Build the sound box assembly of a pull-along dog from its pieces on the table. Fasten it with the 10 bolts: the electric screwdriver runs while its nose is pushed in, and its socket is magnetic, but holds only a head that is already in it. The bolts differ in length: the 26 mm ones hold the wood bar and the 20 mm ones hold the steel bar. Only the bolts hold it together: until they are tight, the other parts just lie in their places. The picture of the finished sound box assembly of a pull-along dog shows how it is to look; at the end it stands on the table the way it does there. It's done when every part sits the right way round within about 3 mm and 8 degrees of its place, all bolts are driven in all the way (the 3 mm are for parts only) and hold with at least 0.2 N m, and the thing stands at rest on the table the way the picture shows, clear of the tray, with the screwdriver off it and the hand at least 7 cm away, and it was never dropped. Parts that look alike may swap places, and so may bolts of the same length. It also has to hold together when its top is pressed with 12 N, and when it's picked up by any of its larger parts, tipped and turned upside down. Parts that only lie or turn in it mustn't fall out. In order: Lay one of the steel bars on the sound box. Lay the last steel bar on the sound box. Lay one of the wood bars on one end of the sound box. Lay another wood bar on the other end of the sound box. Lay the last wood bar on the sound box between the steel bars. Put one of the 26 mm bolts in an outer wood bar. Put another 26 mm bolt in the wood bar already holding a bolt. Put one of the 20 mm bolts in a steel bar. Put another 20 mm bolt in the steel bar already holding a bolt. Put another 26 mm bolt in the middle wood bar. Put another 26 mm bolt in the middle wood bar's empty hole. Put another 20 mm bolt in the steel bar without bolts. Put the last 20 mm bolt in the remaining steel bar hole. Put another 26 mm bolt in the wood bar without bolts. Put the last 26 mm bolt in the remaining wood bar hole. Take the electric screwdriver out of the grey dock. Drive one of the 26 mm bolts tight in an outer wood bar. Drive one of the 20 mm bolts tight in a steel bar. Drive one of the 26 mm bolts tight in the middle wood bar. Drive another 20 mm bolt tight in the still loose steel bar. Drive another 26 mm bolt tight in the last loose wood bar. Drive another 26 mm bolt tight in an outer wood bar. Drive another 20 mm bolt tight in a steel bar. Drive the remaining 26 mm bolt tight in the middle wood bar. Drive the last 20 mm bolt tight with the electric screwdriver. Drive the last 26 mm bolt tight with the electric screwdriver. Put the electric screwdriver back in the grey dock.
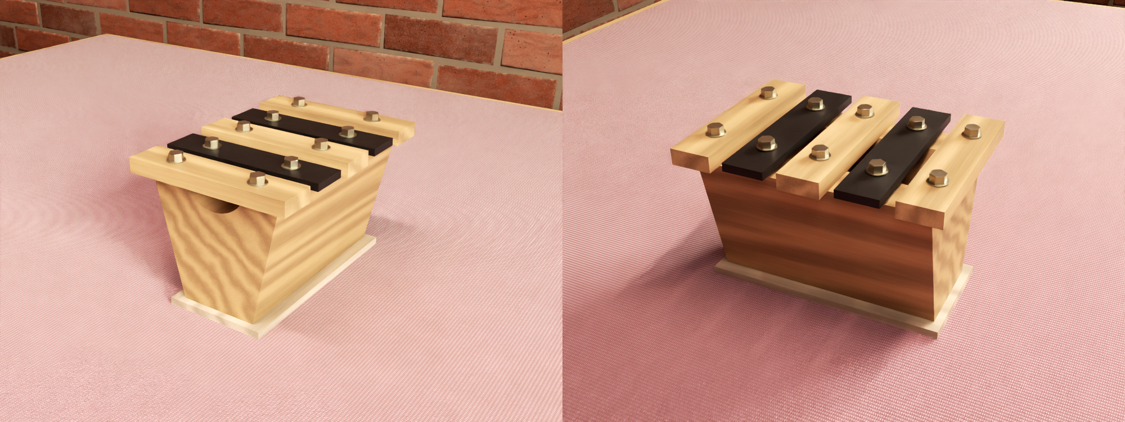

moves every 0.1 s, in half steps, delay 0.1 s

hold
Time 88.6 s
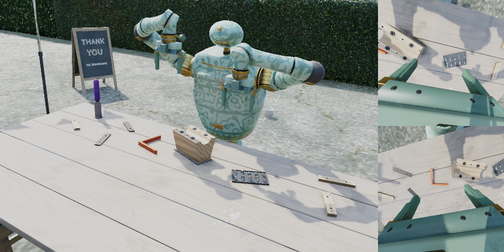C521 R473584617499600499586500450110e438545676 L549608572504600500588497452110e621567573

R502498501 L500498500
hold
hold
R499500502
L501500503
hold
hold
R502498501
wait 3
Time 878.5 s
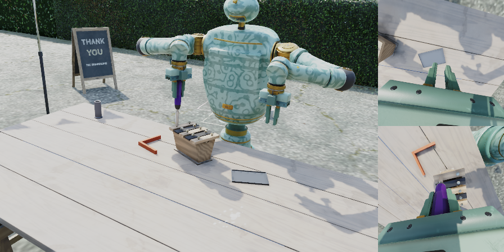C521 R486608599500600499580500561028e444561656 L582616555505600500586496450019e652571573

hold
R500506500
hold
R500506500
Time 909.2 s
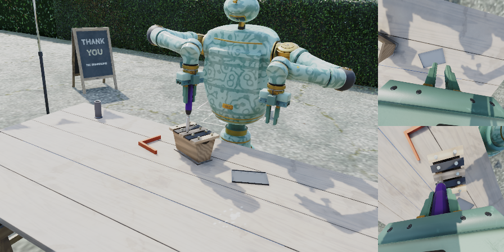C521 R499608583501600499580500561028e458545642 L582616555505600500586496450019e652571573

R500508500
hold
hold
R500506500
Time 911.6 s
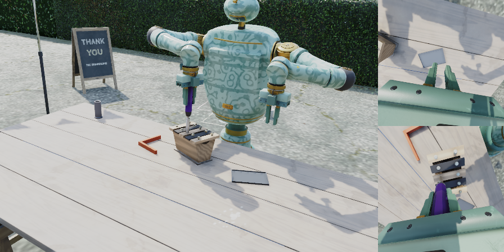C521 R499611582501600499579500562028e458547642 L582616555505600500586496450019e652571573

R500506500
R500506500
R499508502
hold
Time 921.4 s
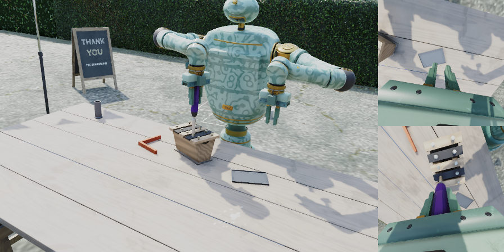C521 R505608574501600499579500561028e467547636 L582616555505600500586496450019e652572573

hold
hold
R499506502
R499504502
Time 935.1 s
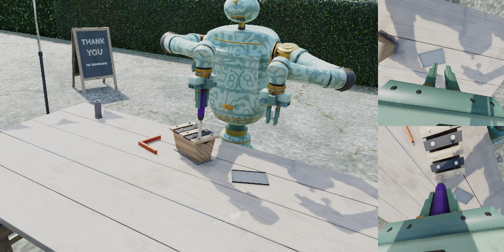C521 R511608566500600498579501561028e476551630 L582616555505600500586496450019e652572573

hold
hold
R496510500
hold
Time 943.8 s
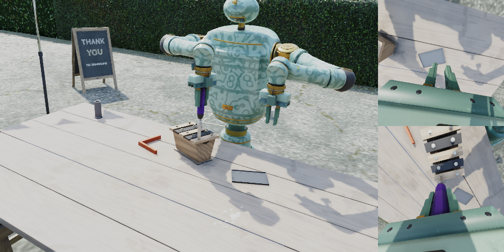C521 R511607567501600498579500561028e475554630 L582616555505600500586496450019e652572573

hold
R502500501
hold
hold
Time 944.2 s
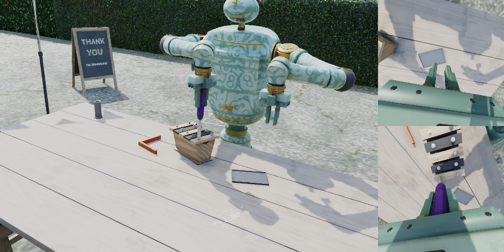C521 R511608567501600498579500561028e475554630 L582616555505600500586496450019e652572573

hold
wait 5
R499502502
R499506502
R499510502
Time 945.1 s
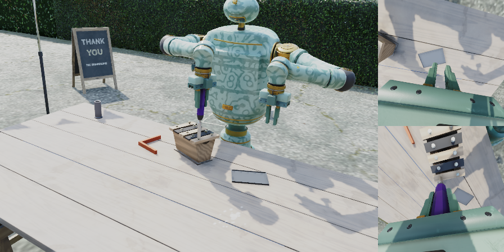C521 R511608567501600498579500561028e475555630 L582616555505600500586496450019e652572573

R500510500
R500512500
hold
hold
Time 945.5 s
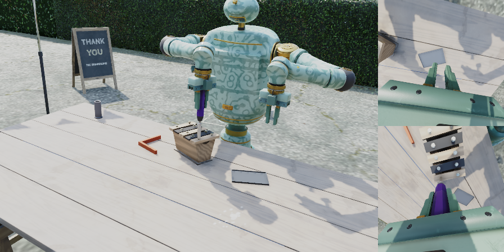C521 R511609567501600499579500561028e475555630 L582616555505600500586496450019e652572573

hold
R500508500
hold
R500508500
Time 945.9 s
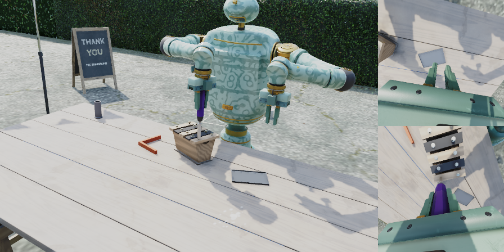C521 R511609567501600499579500561028e475555630 L582616555505600500586496450019e652572573

hold
R499508502
R499508502
R500508500
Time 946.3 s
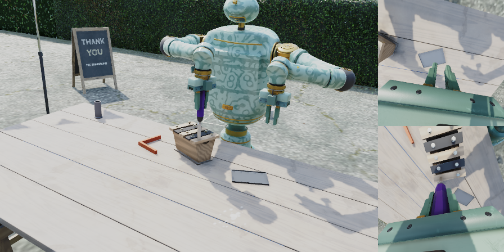C521 R511610567501600498579500561028e475556630 L582616555505600500586496450019e652572573

R500508500
hold
R500510500
hold
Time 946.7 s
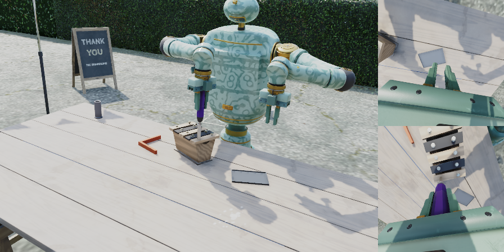C521 R511610567501600499579500561028e475556630 L582616555505600500586496450019e652572573

hold
hold
R499508502
hold
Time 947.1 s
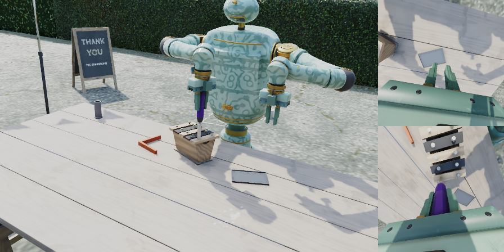C521 R511610567501600498579500561028e475556630 L582616555505600500586496450019e652572573

R500508500
hold
R500508500
hold
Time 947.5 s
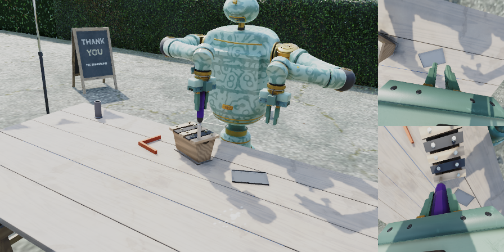C521 R511611567501600498579500561028e475556630 L582616555505600500586496450019e652572573

R500510500
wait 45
R500506500
R500498500
R502488501
R503480502
R513470510
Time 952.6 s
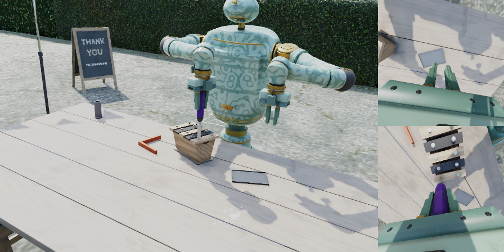C521 R511610567501600499579500561028e475555630 L582616555505600500586496450019e652572573

R524466519
R536476530
R548488537
R549496538
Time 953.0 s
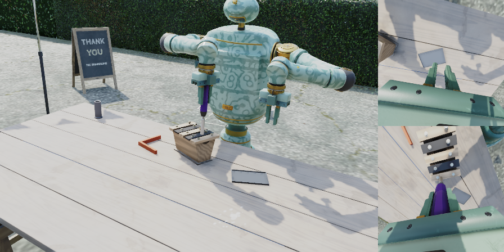C521 R516604570500600498579501561028e475551630 L582616555505600500586496450019e652572573

R545502534
R532504524
R517504515
R508502507
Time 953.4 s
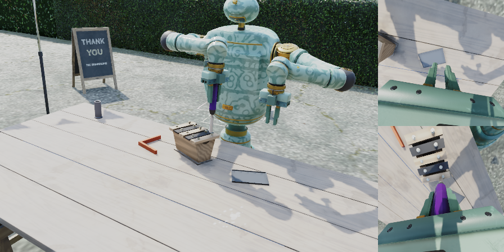C521 R525605577500600498579501561028e476550630 L582616555505600500586496450019e652572573

R502500504
hold
hold
hold
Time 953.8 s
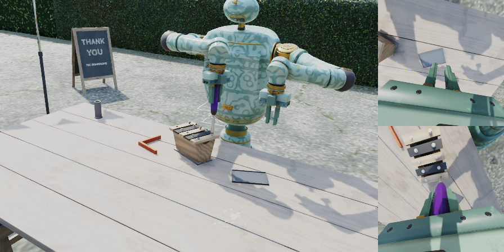C521 R526606578501600498579501561028e476550630 L582616555505600500586496450019e652572573

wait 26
R501500503
R501502503
R501504503
R501506503
R498506503
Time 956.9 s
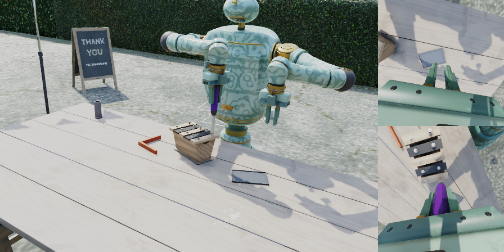C521 R526607578501600498579501561028e476551630 L582616555505600500586496450019e652572573

R498502503
hold
R499502502
hold
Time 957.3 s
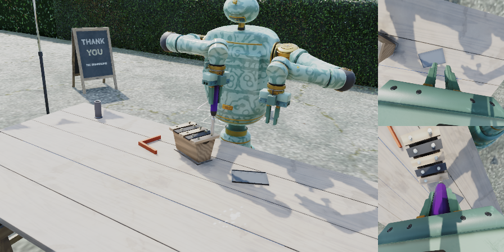C521 R526607578501600498579500561028e475551630 L582616555505600500586496450019e652572573

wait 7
R501504503
R501506503
R499508502
hold
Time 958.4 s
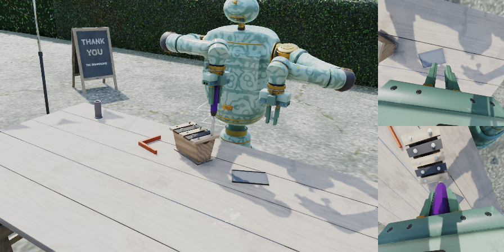C521 R526607578501600498579501561028e475551630 L582616555505600500586496450019e652572573

R499506502
R500504500
R499504502
hold
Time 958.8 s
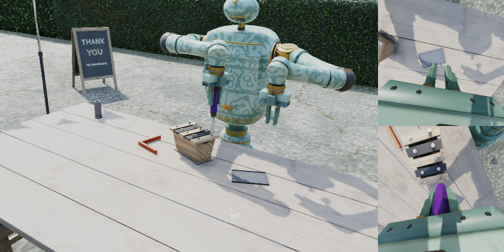C521 R526608578501600499579500561028e475552630 L582616555505600500586496450019e652572573

R500506500
R500506500
hold
R499506502
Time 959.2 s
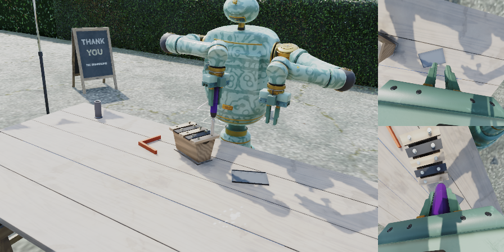C521 R526609578501600498579500561028e475552630 L582616555505600500586496450019e652572573

hold
R500508500
hold
hold
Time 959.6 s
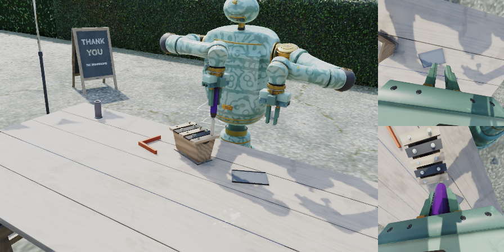C521 R526609578501600498579500561028e475552630 L582616555505600500586496450019e652572573

R499506502
hold
R500506500
R500508500
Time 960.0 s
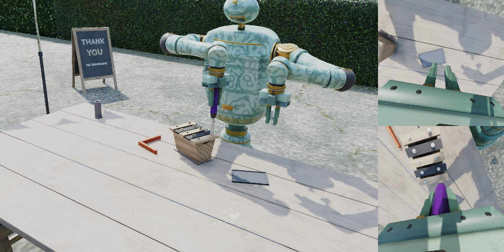C521 R526609579501600498579500561028e475552630 L582616555505600500586496450019e652572573

hold
hold
hold
R499508502
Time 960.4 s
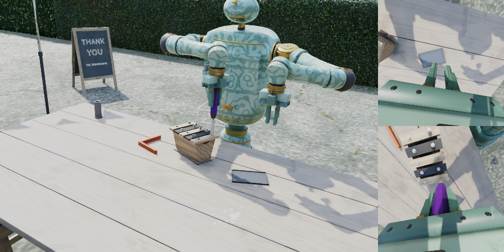C521 R526610578501600498579501561028e475552630 L582616555505600500586496450019e652572573

hold
hold
R500506500
R500508500
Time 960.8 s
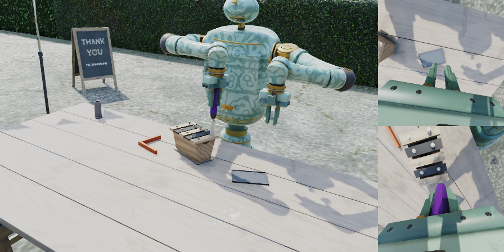C521 R526610579501600498579501561028e475553630 L582616555505600500586496450019e652572573

hold
hold
R499508502
hold
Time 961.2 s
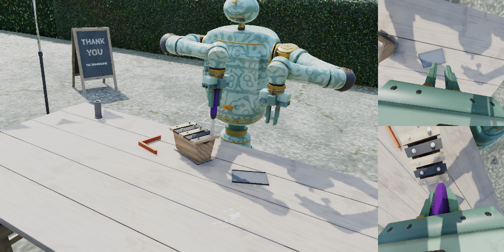C521 R526610578501600498579500561028e475553630 L582616555505600500586496450019e652572573

hold
R500508500
hold
hold
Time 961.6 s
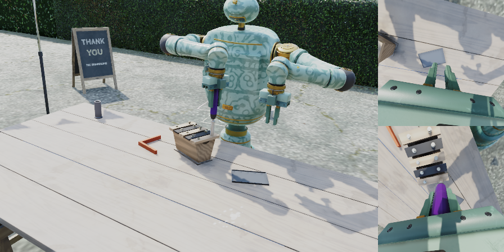C521 R526611578501600498579500561028e475553630 L582616555505600500586496450019e652572573

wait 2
R499508502
hold
R500508500
R500508500
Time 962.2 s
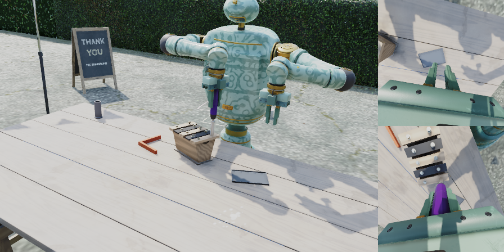C521 R526611578501600498579500561028e475553630 L582616555505600500586496450019e652572573

hold
hold
hold
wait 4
Re503470502
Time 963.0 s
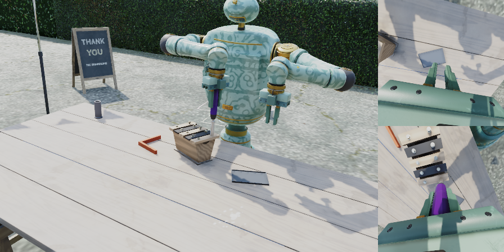C521 R526611578501600498579500561028e475553630 L582616555505600500586496450019e652572573

hold
hold
hold
hold
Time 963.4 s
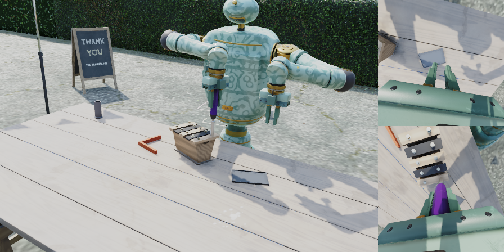C521 R526611578501600498579500561028e476549630 L582616555505600500586496450019e652572572

hold
hold
hold
hold
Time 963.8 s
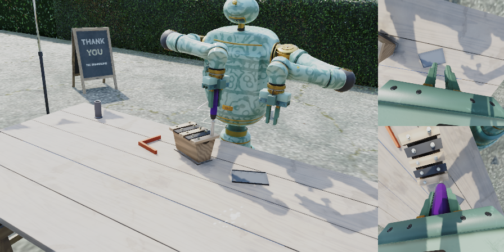C521 R526611578501600498579500561028e476549630 L582616555505600500586496450019e652572572

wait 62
R500502500
R499494502
R498482503
R492474509
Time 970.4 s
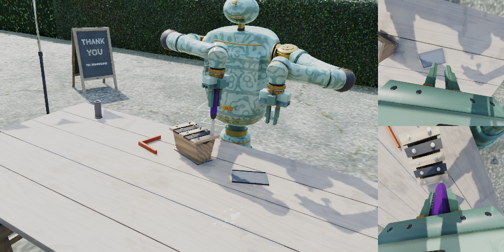C521 R526610578501600498579500561028e476548630 L582616555505600500586496450019e652572572

R483468520
R476476530
R476490532
R479500527
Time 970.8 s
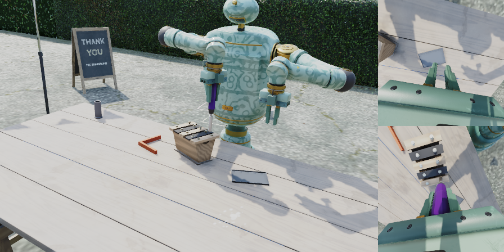C521 R522605583501600498579501561028e470544634 L582616555505600500586496450019e652572572

R488502516
R493502508
hold
hold
